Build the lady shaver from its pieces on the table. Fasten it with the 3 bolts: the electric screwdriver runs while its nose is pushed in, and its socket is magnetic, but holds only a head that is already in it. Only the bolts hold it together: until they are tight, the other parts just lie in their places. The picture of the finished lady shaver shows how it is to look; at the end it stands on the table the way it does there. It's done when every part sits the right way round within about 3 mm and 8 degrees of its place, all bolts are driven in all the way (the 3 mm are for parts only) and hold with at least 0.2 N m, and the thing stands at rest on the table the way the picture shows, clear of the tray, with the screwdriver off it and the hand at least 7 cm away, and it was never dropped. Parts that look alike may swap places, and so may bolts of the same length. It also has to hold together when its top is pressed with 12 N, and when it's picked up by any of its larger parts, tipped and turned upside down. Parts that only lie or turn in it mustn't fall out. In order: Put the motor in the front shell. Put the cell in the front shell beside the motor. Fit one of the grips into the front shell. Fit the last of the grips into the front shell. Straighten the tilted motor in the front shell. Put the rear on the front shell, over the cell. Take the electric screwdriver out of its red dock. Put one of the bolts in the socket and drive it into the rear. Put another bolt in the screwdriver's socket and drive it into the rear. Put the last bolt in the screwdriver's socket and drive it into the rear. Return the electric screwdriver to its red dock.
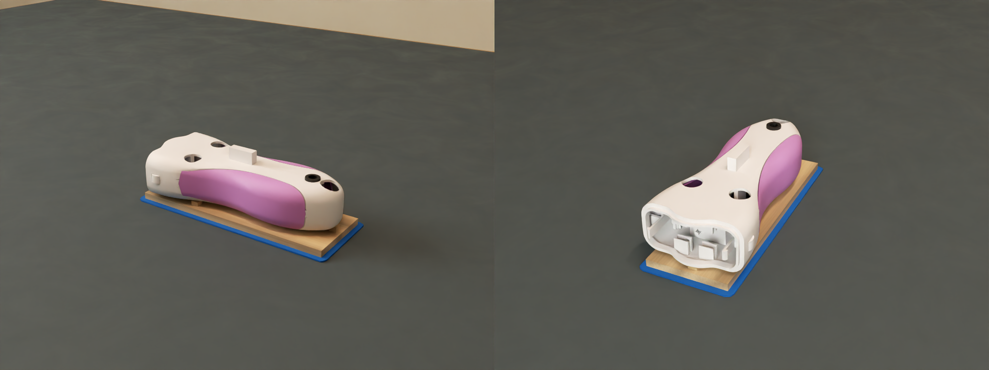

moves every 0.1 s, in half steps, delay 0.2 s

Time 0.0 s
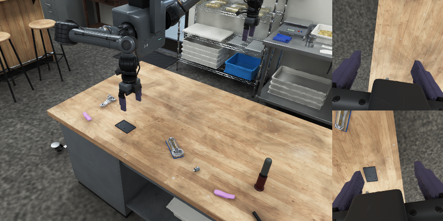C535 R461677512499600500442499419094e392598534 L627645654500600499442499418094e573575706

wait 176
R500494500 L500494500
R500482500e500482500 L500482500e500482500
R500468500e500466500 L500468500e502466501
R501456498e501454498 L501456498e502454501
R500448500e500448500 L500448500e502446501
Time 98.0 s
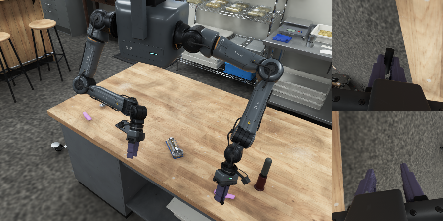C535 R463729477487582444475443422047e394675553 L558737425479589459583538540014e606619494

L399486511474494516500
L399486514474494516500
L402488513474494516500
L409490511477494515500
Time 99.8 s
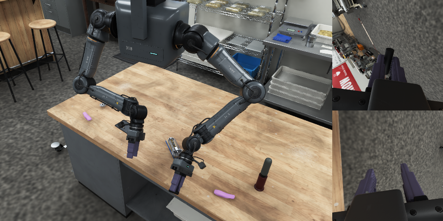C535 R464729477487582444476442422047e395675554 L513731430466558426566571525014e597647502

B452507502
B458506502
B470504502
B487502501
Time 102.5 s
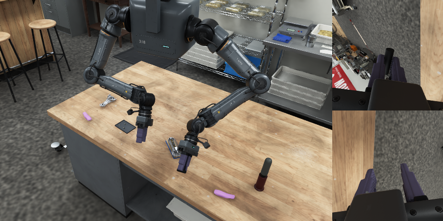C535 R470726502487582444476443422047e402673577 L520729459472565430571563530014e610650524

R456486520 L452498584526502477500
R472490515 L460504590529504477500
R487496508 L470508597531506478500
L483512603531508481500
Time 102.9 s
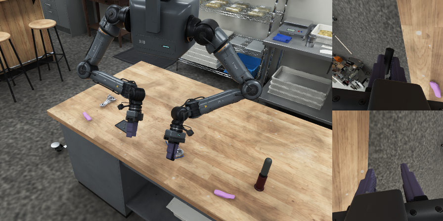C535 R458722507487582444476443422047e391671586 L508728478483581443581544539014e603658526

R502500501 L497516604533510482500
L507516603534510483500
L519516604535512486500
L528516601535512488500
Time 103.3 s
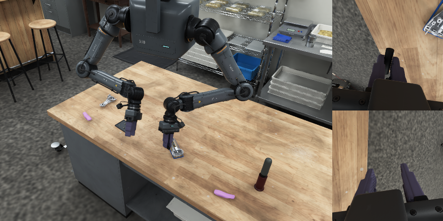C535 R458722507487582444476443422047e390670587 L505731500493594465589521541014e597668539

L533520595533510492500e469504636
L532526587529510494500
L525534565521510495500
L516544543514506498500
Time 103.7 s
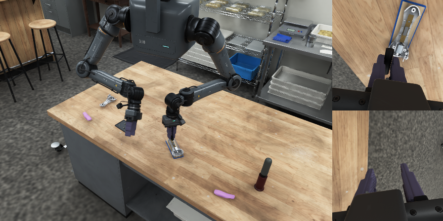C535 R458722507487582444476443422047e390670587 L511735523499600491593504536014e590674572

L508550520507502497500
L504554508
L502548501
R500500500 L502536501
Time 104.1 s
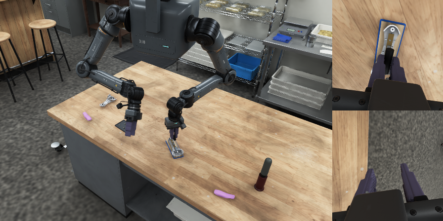C535 R457722507487582444476443422047e390670587 L514746531501600501595499533014e585672585

L500520500
hold
hold
hold
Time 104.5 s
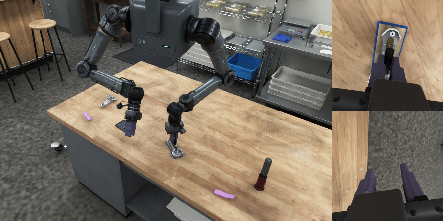C535 R457722507487582444476443422047e390670587 L514752531501600500595499533014e584673584

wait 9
L500504500
L500512500500502500500
L500514500
L500510500
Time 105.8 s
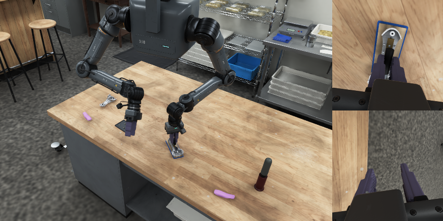C535 R457722507487582444476443422047e390670587 L514753531501600500595499532014e584673583

L500508500
L499508502
L499506502
hold
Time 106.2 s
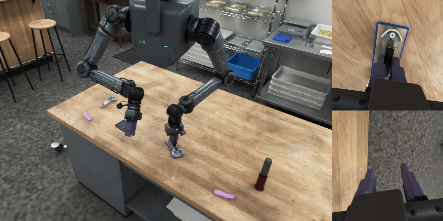C535 R457722507487582444476443422047e390670587 L514755531501600500595499532014e584673583

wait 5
L500504500500500500506
hold
hold
hold
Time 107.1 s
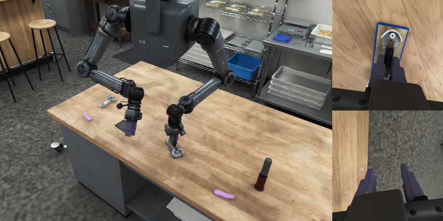C535 R458722507487582444476443422047e390670587 L514755531501600501595499532014e584673583

hold
L500500500
L500496500
L499490502
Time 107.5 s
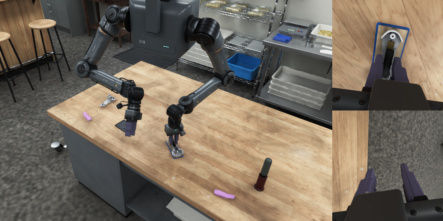C535 R457722507487582444476443422047e390670587 L514756531501600501595499532020e584674583

L499484502
L502480501
L502476501
L500466500
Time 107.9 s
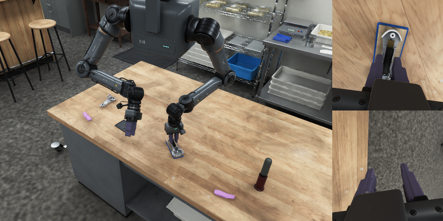C535 R457722507487582444476443422047e390670587 L514753532501600500595499532020e584673583

L498460499
L500464500
L500476500
L500488500
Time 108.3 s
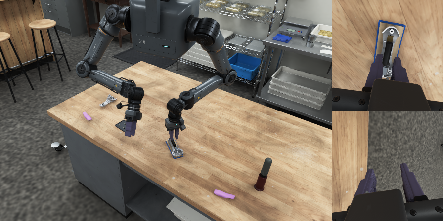C535 R457722507487582444476443422047e390670587 L514746532501600500595499532020e586672584

hold
hold
hold
hold
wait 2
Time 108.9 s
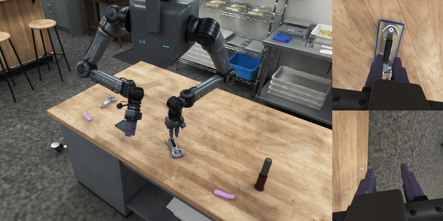C535 R457722507487582444476443422047e390670587 L514743532501600500595499532020e586672584

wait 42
L502500497500496500532
L513494482494486498500
L524490466486474495500
L536486447479460492500
L541484439474450491500
L548482436473444493500
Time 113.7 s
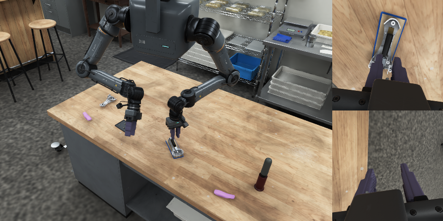C535 R457722507487582444476443422047e390670587 L517742528503600496591499542024e591671578

L551482438471442496500
L551486443470442501500
L550488440469444505500
L548488443469444509500
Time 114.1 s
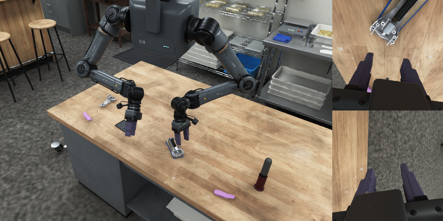C535 R457722507487582444476443422047e390670587 L527738514514597478566508575052e604664550

L546490447469444512500
L542492449470444518500
L535496451471446523500
L534498453474448526500
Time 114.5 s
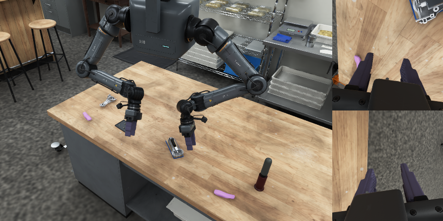C535 R457722507487582444476443422047e390670587 L538736501521590462528532591052e609652528

L531500456476448530500
L529504459478450534500e519508548
L526504460482452536500
L524506466486454534500e523510581
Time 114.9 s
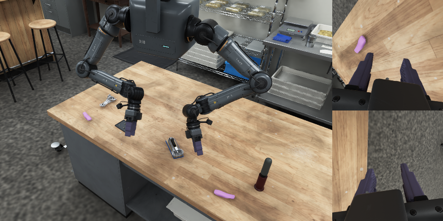C535 R457722507487582444476443422047e390670587 L546735490521585453482551584052e612646523

L523506465488454533500
L520506462492454536500
L519508470493454537500
L521508471496450536500
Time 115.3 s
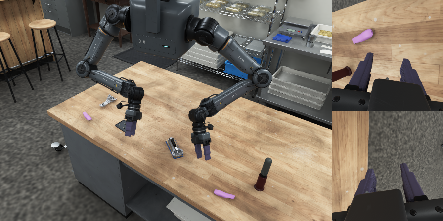C535 R458722507487582444476443422047e390670587 L552736482516585449441550564052e616650541

L520508465500448537500
L520510465504446535500
L523510467507446535500
L524508470509446531500
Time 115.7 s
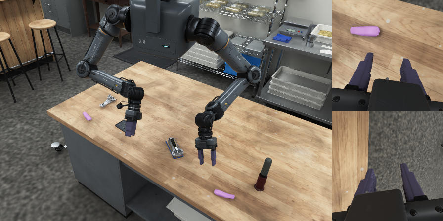C535 R458722507487582444476443422047e390670587 L556738475511587452410529533052e607661565

L523510472511444530500
L519508470511442525500
L518506468514440522500
L515504469516440519500
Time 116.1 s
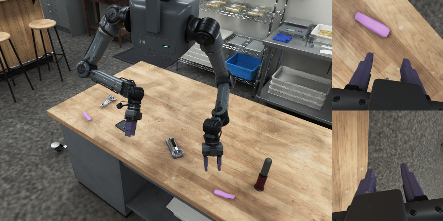C535 R458722507487582444476443422047e390670587 L561741468506592462400504493052e579678574

L514502470518440516500
L515500472518440513500
L517502470516440512500
L517504470517440510500
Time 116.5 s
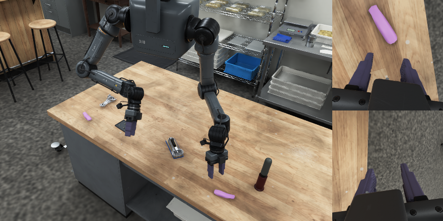C535 R457722507487582444476443422047e390670587 L564742462506597477415492448052e557685563

L515506472517440510500
L516516474516446509500
L514528478514454508500
L508534486508472506500
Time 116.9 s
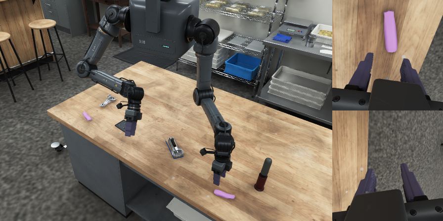C535 R457722507487582444476443422047e390670587 L568743456504600492448495415052e551686548

L503532495
L502524501
hold
hold
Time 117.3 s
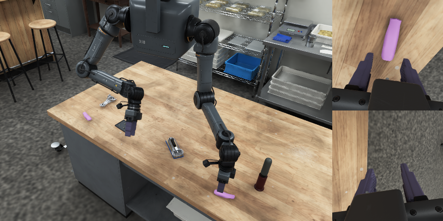C535 R457722507487582444476443422047e390670587 L570750452500600500469500405052e552685540

hold
hold
hold
hold
hold
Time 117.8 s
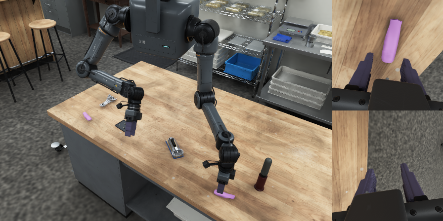C535 R457722507487582444476443422047e390670587 L570751453500600499468499405052e552685540

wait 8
L500500500500500500496
L498514499
L495534497
L495540497
L500538497498500499496
L501530498
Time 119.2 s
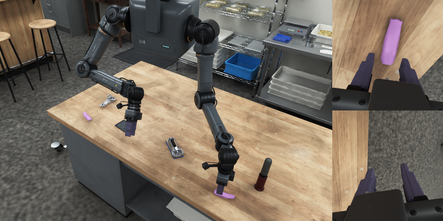C535 R458722507487582444476443422047e390670587 L569755452500600500468500405048e553684540

L500522500500500500496
L500512500
hold
hold
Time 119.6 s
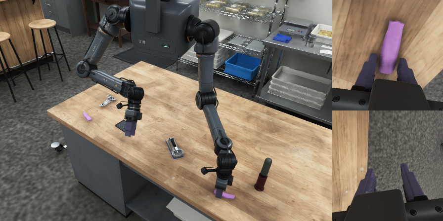C535 R457722507487582444476443422047e390670587 L569762452500600499468499405040e554684538

L500500500500500500496
hold
L500500500500500500496
hold
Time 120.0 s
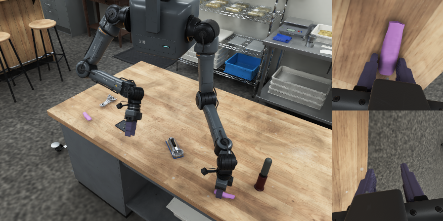C535 R457722507487582444476443422047e390670587 L569762452500600499468499405036e554684538

L500500500500500500496
hold
hold
hold
